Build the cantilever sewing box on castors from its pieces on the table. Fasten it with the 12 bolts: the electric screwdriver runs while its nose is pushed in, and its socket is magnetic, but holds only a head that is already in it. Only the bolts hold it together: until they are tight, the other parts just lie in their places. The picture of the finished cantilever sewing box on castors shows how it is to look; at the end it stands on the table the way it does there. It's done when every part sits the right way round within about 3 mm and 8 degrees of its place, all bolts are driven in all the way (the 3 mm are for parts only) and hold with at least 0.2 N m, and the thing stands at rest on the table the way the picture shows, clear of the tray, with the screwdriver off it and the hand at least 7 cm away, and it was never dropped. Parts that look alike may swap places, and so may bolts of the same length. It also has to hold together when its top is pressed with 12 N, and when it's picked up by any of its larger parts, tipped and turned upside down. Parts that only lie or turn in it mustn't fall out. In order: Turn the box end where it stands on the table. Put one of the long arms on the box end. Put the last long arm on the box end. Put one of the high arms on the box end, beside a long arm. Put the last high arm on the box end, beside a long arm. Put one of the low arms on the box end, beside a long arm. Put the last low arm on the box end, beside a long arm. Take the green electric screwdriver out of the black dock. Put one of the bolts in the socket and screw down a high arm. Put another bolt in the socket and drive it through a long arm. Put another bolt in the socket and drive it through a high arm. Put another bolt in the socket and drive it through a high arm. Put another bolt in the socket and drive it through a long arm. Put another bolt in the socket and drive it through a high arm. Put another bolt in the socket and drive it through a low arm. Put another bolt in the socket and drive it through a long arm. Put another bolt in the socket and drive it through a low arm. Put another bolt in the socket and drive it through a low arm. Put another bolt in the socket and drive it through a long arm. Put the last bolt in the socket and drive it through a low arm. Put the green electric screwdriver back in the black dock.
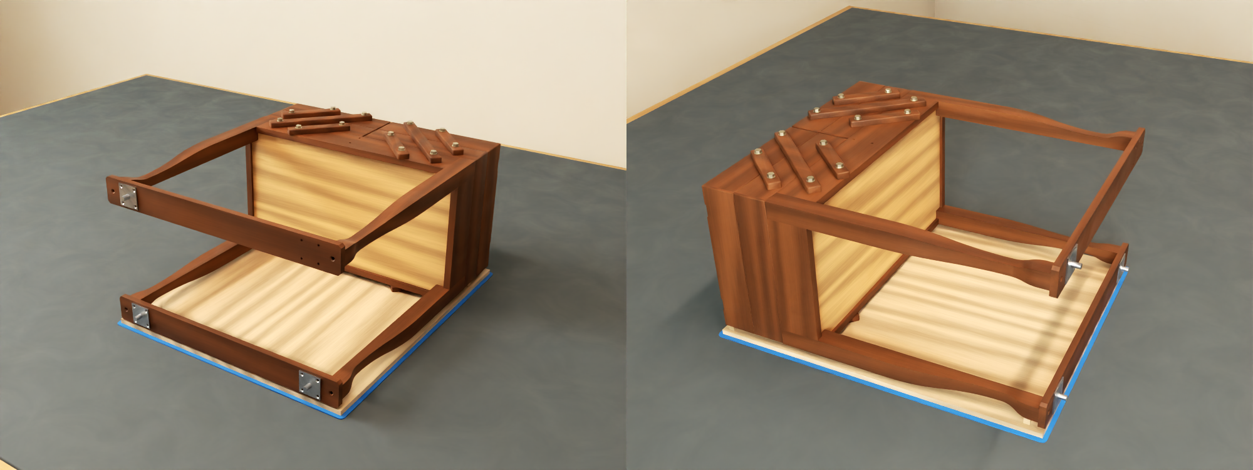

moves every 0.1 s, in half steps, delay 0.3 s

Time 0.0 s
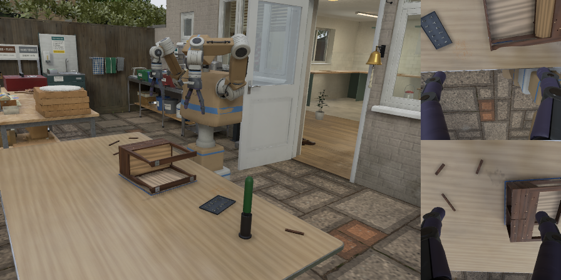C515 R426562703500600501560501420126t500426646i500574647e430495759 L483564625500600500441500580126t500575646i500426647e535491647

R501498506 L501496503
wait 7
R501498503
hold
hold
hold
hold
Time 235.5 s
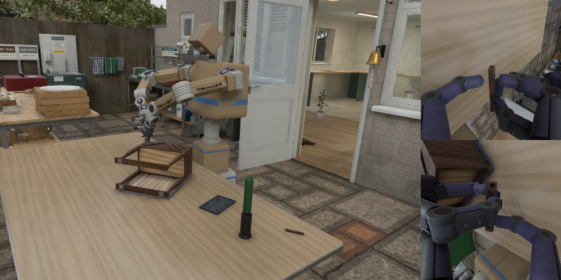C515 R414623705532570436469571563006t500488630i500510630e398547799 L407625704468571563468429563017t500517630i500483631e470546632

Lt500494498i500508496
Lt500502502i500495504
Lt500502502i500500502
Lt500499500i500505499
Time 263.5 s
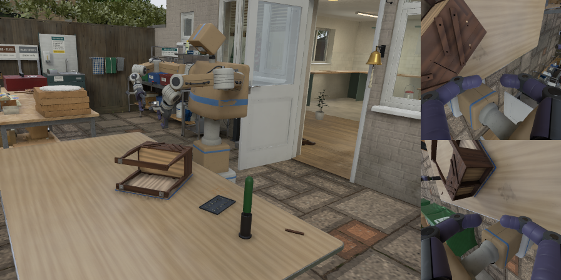C515 R400588731532570436469571563023t500480630i500520631e404526825 L439588651468572562461431560023t500520630i500481631e517526598

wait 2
B500502501
B498509503
B496520507
B494532512
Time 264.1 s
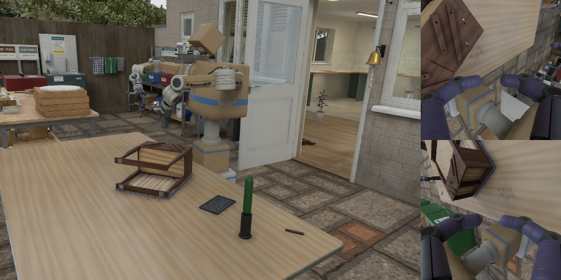C515 R400588731532570436469571563023t500480630i500520631e404526825 L439588652468571563460430559023t500520630i500481631e517526598

B493542516
L504498495 B491551519
B489556521
B488561522
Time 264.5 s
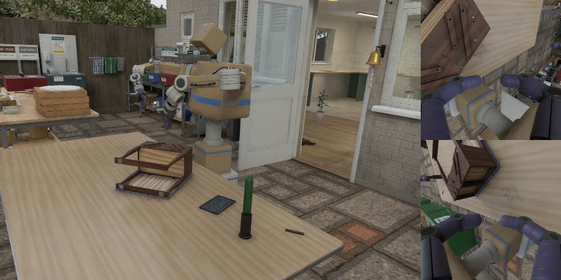C515 R406588720534570437467571562023t500480630i500520631e409526812 L447588643467571562459430558023t500520630i500481631e529526588

B488565524
B488563524
B488558522
B489554520
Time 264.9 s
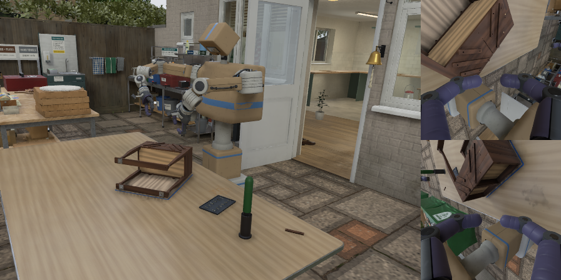C515 R422588695538570439464571560023t500480630i500520631e420526786 L468588620463571560455430556023t500520630i500481631e554526570

B492547517
B494537514
B495527510
B497515506
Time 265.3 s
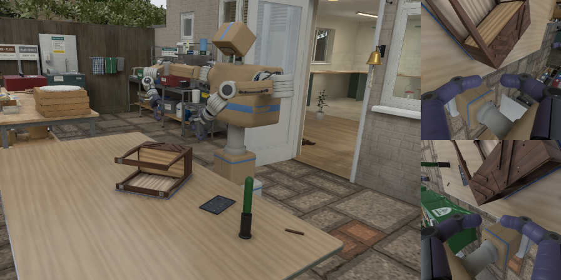C515 R441588670541570442460571558023t500480630i500520631e431526763 L490588598459571558452430553023t500520630i500481631e577526555

hold
hold
hold
hold
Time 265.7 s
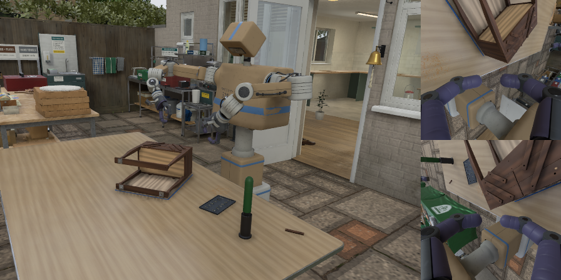C515 R448588661542570443458571557023t500480630i500520631e435527755 L500588590458571557451430551023t500520630i500481631e585526551

hold
hold
hold
hold
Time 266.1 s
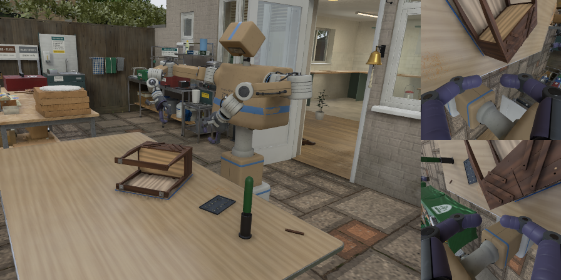C515 R447588661543570443458571557023t500480630i500520631e435526755 L499588590458571557451430551023t500520630i500481631e585526551

hold
hold
hold
hold
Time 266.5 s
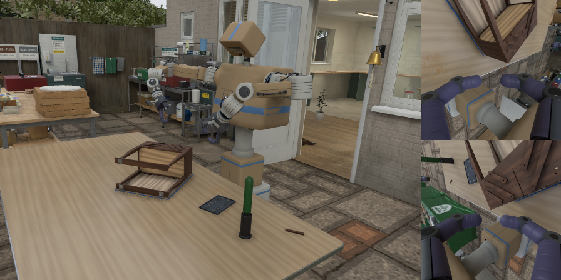C515 R447588661543570443458571557023t500480630i500520631e435526755 L499588590458571557451430552023t500520630i500481631e585526551

hold
L504498501
L513504492501494496500
L525510481501488488500
L540518469502482482500
L550524462501478477500t500499500i500501500
L558528457502474472500
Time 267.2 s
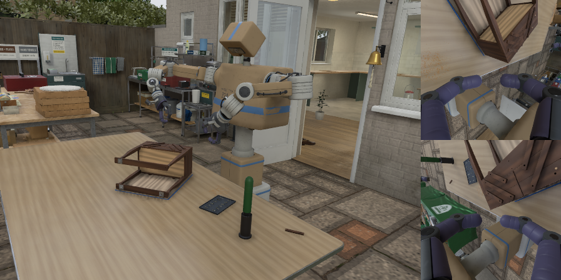C515 R447588661543570443458571557023t500480630i500520631e435526755 L500589589458572556448431550023t500520630i500481631e587526551

L560528454502472472500
L559526456502472472500
L559526456502472472500
L558528455501470474500
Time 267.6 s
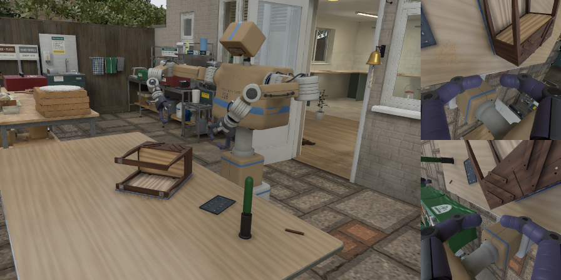C515 R447588661543570443458571557023t500480630i500520631e435526755 L511595580462578550429440538021t500519630i500481631e594527551

L559528453500470476500
L560530451500468476500
L559530453500468476500
L559530453500468476500
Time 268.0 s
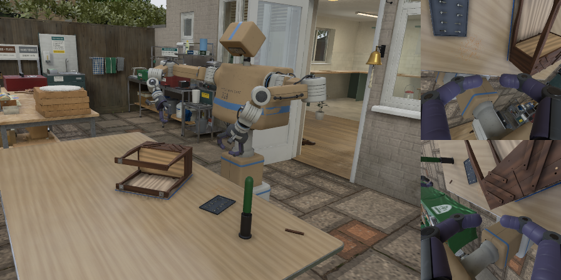C515 R447588661543570443458571557023t500480630i500520631e435526755 L523601570467583544413454520021t500519630i500482630e600529551

L557530452497468476500
L557530452496468478500
L556530454497468479500e511500502
L558528455497466479500
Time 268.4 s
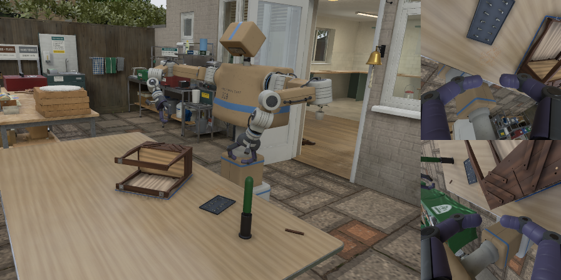C515 R447588661543570443458571557023t500480630i500520631e435526755 L535608560472588537405470499021t500519630i500482630e605530552

L560528454495466479500
L558528455495466479500
L557530452494466481500
L558528450494466481500
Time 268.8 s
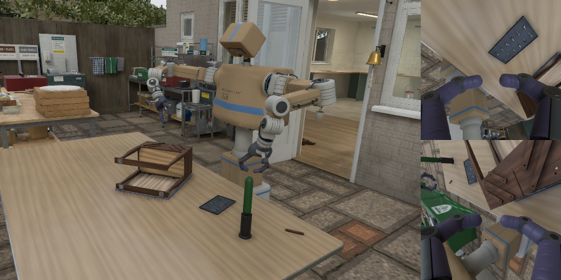C515 R447588661542570443458571557023t500480630i500520631e435527755 L547615549477593530404484476021t500519630i500482630e609531553

L560526451494464484500
L558526450494464484500
L557528452491464484500
L555528455491464484500
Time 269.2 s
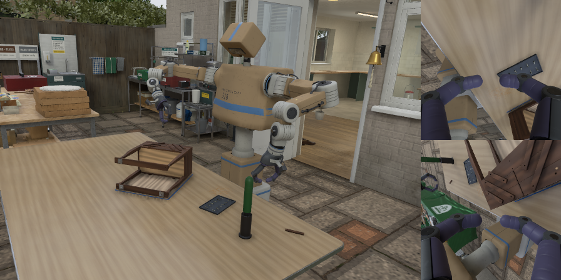C515 R447588661543570443458571557023t500480630i500520631e435527755 L559621539484596522412496454021t500519630i500482630e611533554

L555530458491464484500
L552526460490464486500
L550522459489464488500
L550522462488464489500
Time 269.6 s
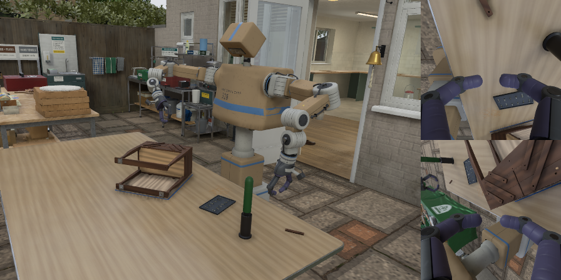C515 R448588661543570443458571557023t500480630i500520631e435527755 L571628528490598514427502432021t500519630i500482630e612535554

L549526463488464489500e492504497
L544540467490466490500
L535556470491470492500
L521568483495482494500
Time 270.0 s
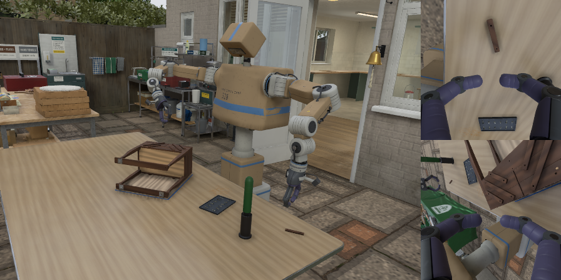C515 R448588661543570443458571557023t500480630i500520631e435526755 L582634519496600506447502415021t500519630i500482630e612537554

L505564493
L500550500
L501532503497500501500
L502514504
